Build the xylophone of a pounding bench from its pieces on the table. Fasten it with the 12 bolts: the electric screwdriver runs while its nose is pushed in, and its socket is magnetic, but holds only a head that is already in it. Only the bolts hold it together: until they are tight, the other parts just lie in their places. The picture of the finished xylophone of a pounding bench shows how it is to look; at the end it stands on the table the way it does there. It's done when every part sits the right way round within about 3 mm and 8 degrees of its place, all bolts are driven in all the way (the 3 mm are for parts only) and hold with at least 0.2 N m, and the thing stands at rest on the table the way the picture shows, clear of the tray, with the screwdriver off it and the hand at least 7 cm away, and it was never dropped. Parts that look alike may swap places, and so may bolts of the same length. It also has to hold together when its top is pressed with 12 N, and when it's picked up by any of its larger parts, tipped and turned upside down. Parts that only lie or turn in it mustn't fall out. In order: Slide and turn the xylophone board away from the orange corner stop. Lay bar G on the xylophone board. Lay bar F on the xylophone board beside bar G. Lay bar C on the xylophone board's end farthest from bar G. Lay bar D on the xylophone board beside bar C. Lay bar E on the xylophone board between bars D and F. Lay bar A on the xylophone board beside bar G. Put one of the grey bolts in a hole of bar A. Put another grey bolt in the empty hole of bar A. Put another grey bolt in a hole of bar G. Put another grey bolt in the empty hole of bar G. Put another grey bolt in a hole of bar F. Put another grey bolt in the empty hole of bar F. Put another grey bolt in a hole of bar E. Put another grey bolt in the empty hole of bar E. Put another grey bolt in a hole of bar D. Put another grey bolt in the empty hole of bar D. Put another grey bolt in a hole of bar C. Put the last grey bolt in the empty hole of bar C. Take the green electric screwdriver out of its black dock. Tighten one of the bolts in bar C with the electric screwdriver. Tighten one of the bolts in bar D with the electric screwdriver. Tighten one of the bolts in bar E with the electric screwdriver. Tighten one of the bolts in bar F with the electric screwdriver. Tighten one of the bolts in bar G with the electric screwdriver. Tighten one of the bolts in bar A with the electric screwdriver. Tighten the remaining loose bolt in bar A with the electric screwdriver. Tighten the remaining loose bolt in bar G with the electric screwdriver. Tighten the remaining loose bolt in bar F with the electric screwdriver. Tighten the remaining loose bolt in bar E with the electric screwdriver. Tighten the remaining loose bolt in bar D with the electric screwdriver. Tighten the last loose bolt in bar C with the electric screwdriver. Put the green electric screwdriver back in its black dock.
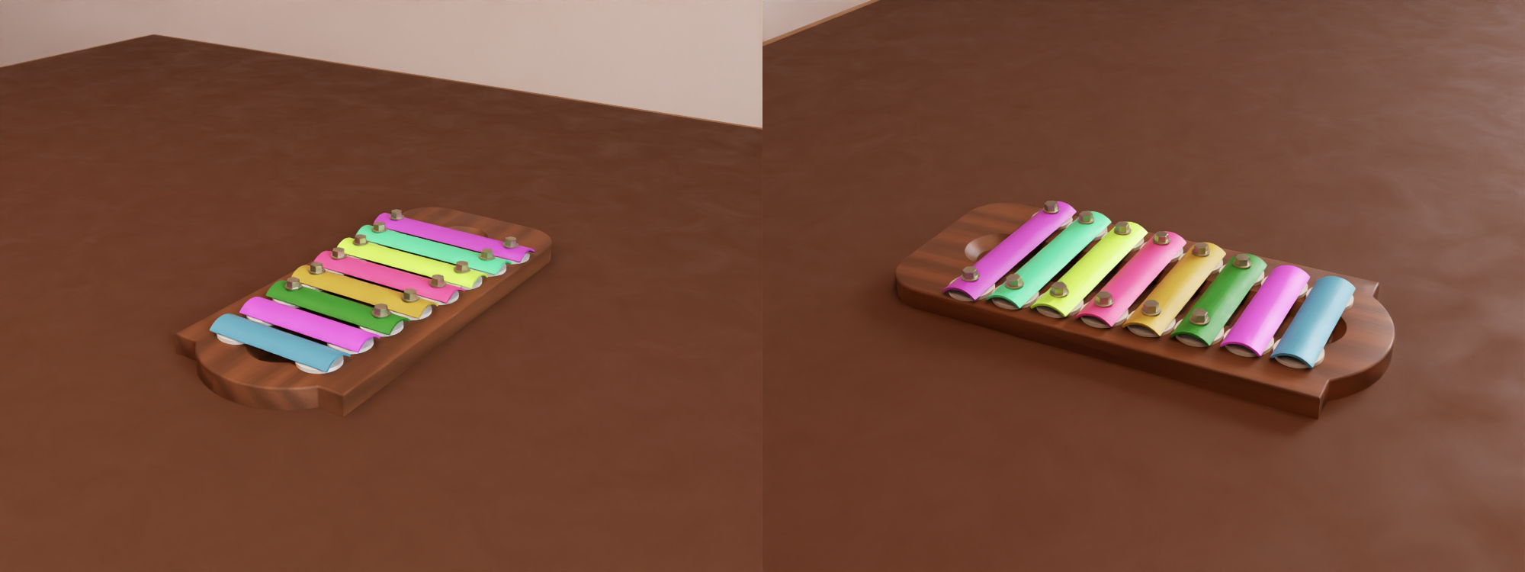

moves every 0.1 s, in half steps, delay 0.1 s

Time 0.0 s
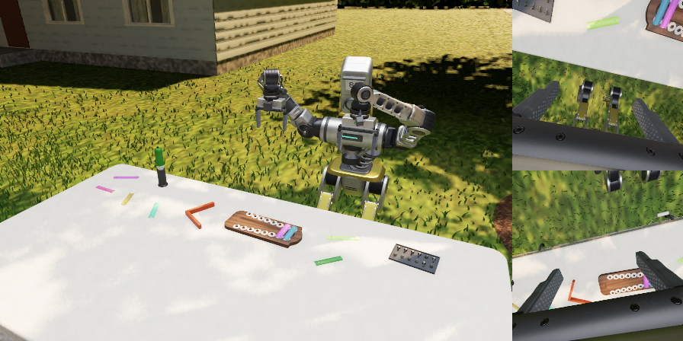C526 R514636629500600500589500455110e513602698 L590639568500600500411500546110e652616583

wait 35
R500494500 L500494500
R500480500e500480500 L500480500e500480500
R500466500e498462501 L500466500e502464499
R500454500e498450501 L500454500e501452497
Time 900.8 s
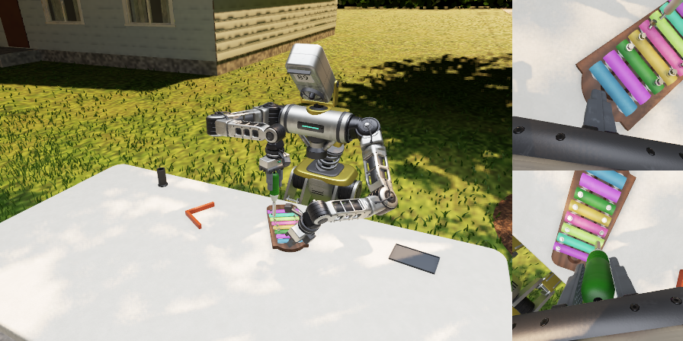C526 R515673565501600500423500436036e459624610 L526708523463585538573501569000e608673537

R497502499
R498496501
R498488501501502502500
R497480499500504500500
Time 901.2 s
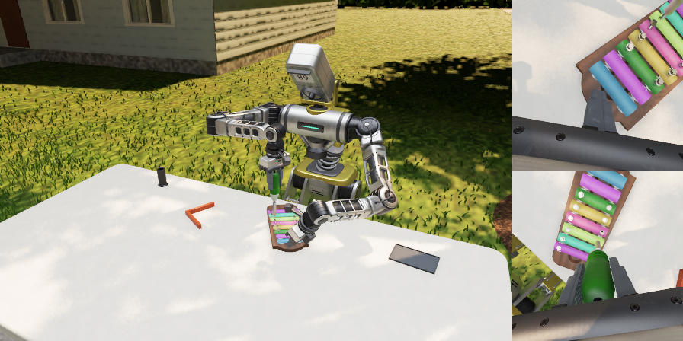C526 R515672565500600500423500437036e459624610 L526708523463585538573501569000e608673537

R497480499500510500500
R496490498500518500500
R496496498500518500500
R497498499500512500500
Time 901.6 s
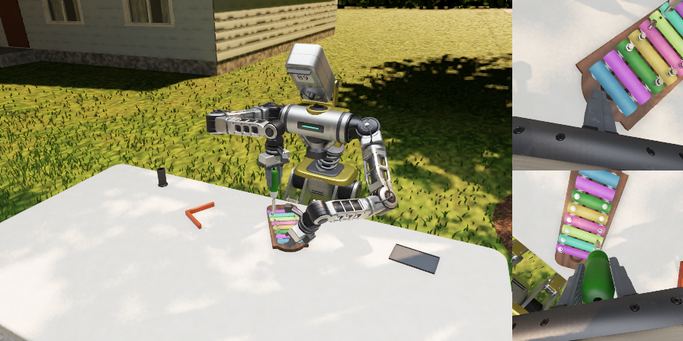C526 R514669565500600499416500445036e459622610 L526708523463585538573501569000e608673537

R498498501500506500500
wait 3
R499500498
hold
hold
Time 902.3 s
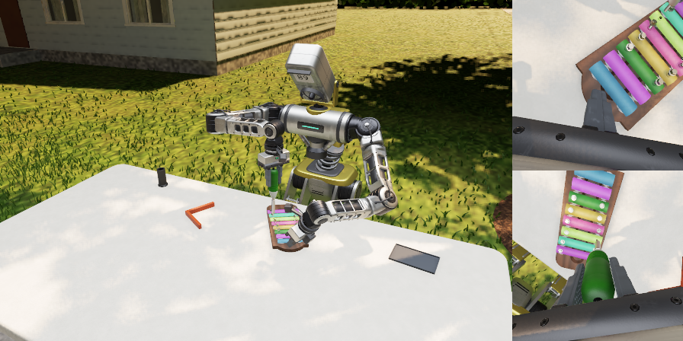C526 R514669565500600499415500447036e459622611 L526708523463585538573501569000e608673537

hold
hold
hold
hold
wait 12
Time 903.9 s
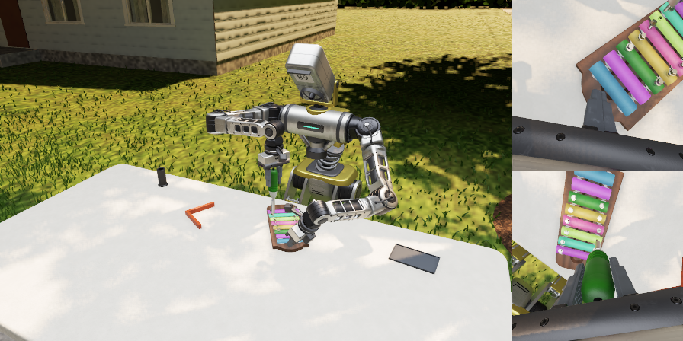C526 R514669565500600499415500447036e459622611 L526708523463585538573501569000e608673537

hold
hold
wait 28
R502500499
R503504501
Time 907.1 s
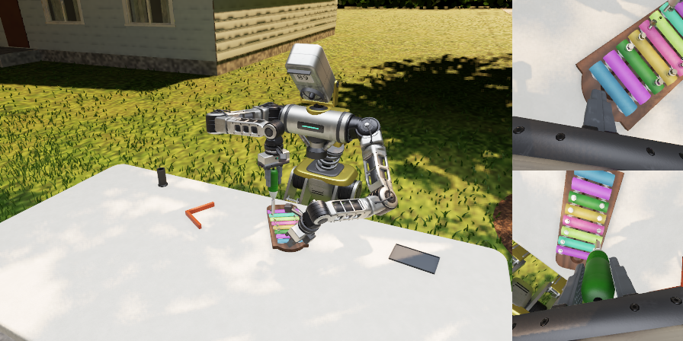C526 R514669565500600499415500447036e459622611 L526708523463585538573501569000e608673537

R503508501
R500512500
R500512500
R499508498
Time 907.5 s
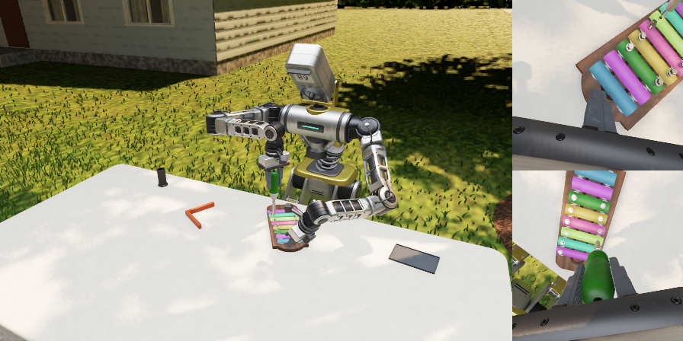C526 R514672565500600499415500447036e459624610 L526708523463585538573501569000e608673537

R499504498
R500502500
R500502500
R499502498
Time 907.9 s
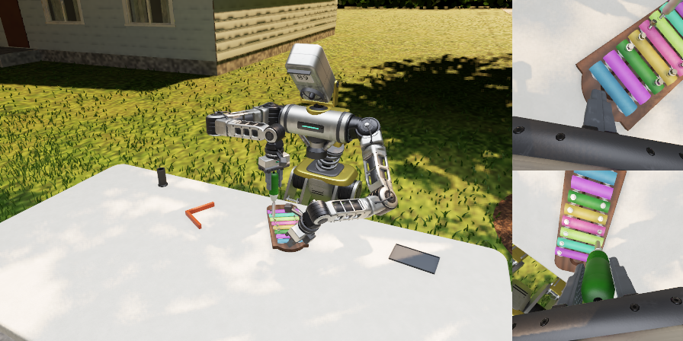C526 R514673565500600499415500447036e459624610 L526708523463585538573501569000e608673537

R499502498
R498502501
R498502501
R500502500
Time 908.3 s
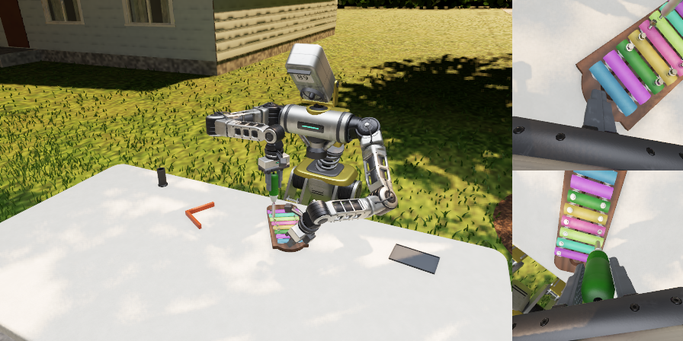C526 R514674565500600499415500447036e458625611 L526708523463585538573501569000e608673537

R502502499
hold
R502498499
hold
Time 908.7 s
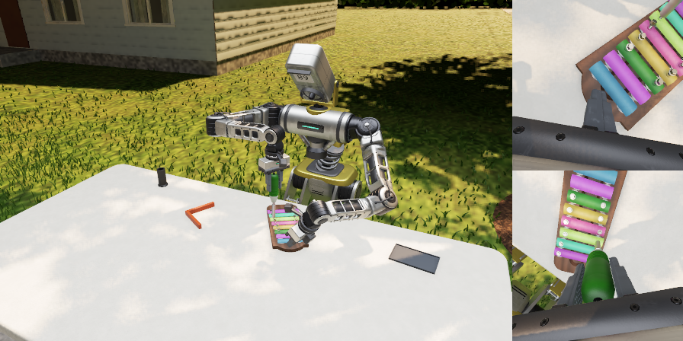C526 R514674565500600499415500447036e459625610 L526708523463585538573501569000e608673537

hold
R500498500
hold
hold
hold
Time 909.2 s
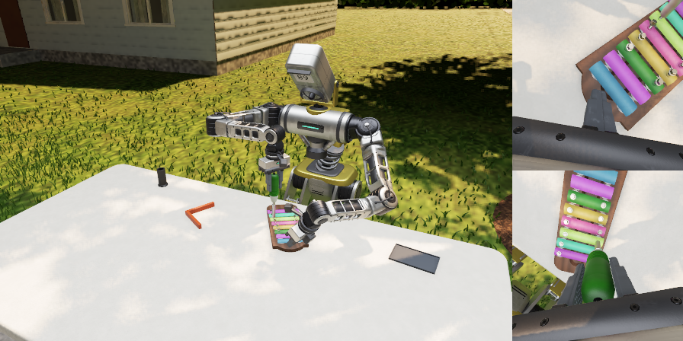C526 R514674565500600499415499447036e459625610 L526708523463585538573501569000e608673537

hold
hold
hold
hold
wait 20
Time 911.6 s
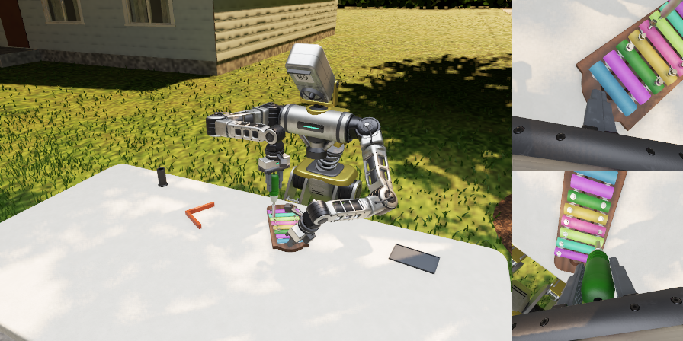C526 R514674565500600499415499447036e459625610 L526708523463585538573501569000e608673537

hold
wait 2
R502498499
R502500499
hold
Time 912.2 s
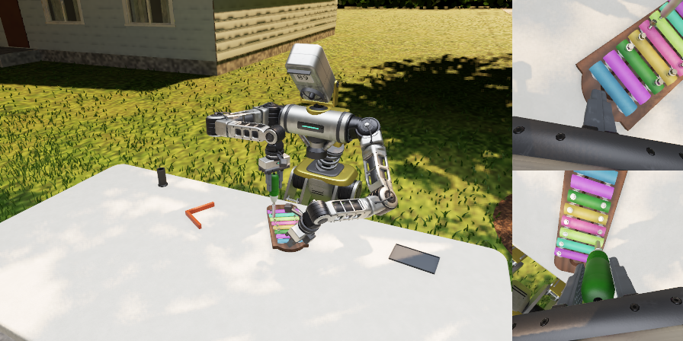C526 R514674565499600499415499447036e459625610 L526708523463585538573501569000e608673537

R500502500
hold
R499502498
hold
hold
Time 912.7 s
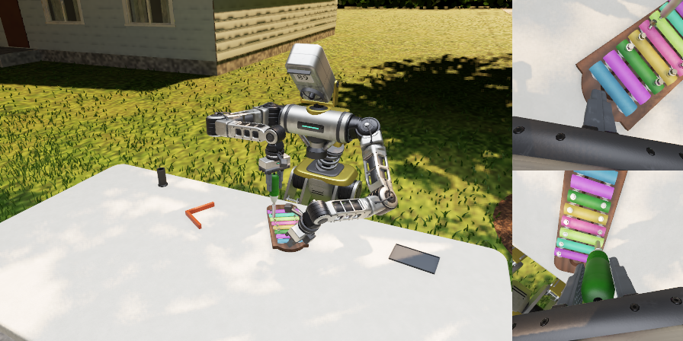C526 R514674565500600500415500447036e459625610 L526708523463585538573501569000e608673537

hold
hold
hold
hold
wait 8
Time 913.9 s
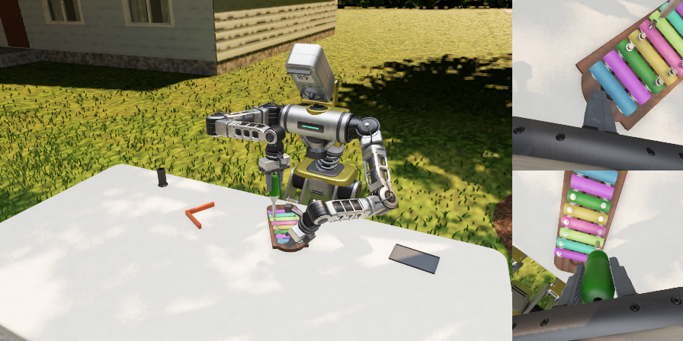C526 R514674565500600500415500447036e459625610 L526708523463585538573501569000e608673537

hold
hold
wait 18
R500498500
hold
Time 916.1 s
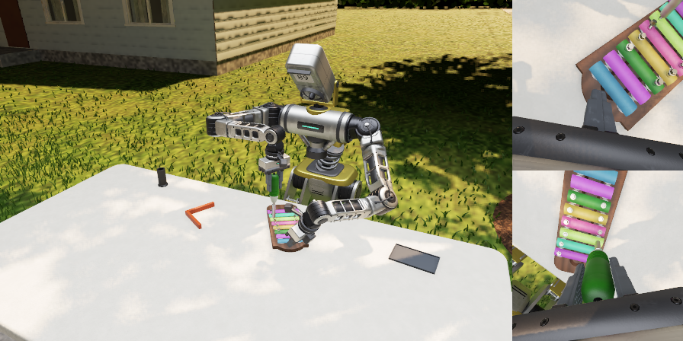C526 R514674565500600499415499447036e459625610 L526708523463585538573501569000e608673537

hold
R502498499
R503500498
R503502498
hold
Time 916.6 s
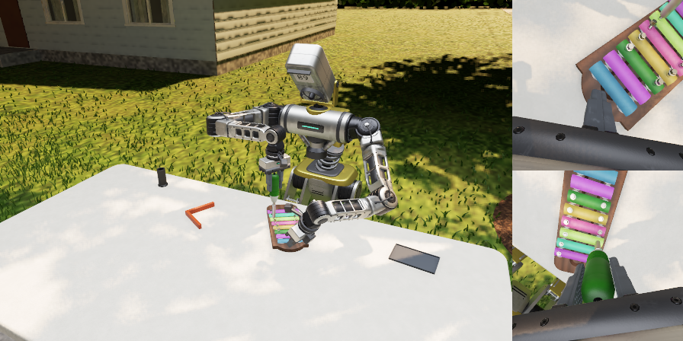C526 R515674565499600500415499447036e459625610 L526708523463585538573501569000e608673537

R502502499501500497500
hold
hold
hold
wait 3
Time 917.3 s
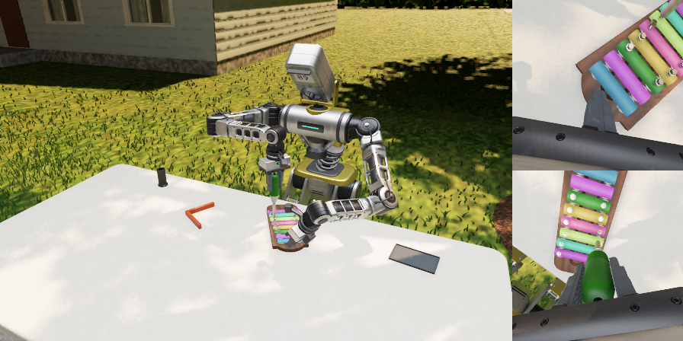C526 R515674565499600500415499447036e459625610 L526708523463585538573501569000e608673537

hold
hold
hold
hold
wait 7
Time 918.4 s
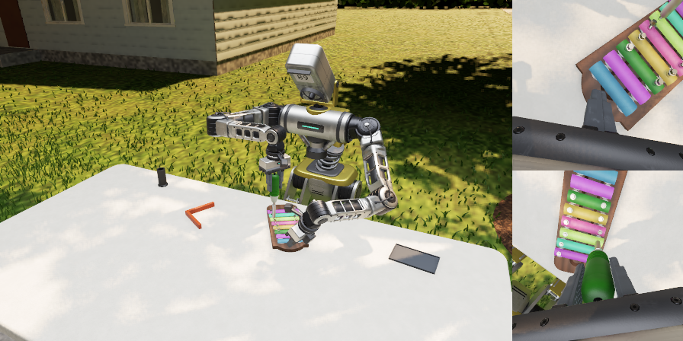C526 R515674565499600500415499447036e459625610 L526708523463585538573501569000e608673537

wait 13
R502504499
R502506499
R503508501
R503510501
R503512501
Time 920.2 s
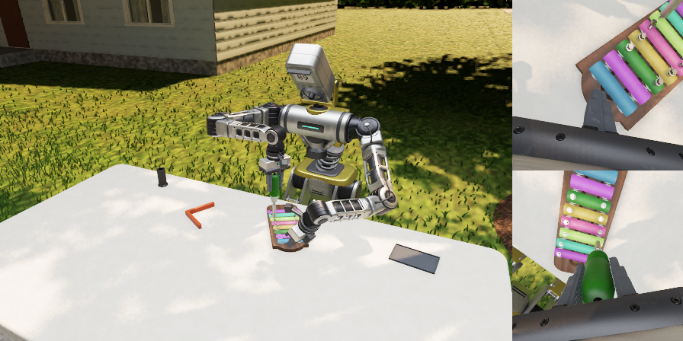C526 R515675565499600499415499447036e459625610 L526708523463585538573501569000e608673537

R502512499
R500512500
R500512500
R500514500
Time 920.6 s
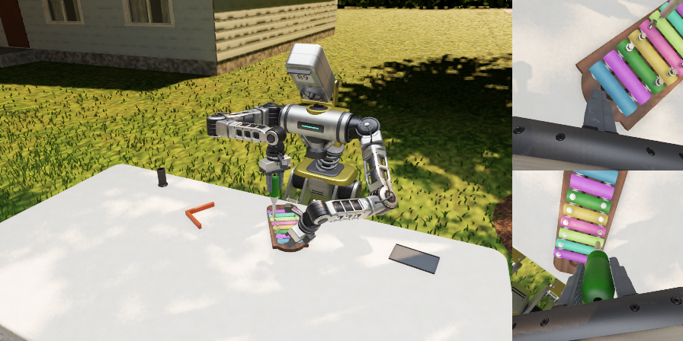C526 R515675565499600500415499447036e459625610 L526708523463585538573501569000e608673537

R500514500
R500516500
hold
R500518500
